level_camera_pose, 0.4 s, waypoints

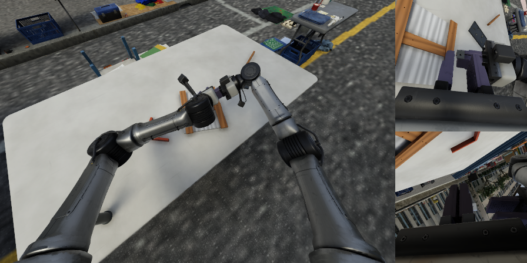R 71 455 424, -84 52 -17, 0 -30 -96, 2. L 32 400 383, 13 48 87, 84 -52 16, 23. Base. Head 0 62. Camera 646, 0 88 47, 100 0 0
R518614356416552483500470404002 L508600346513548587584448516023 B500500500 E500500

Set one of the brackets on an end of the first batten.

R517614356416552484501471404000 L508600346514549586584448516023 B487490464 E499500
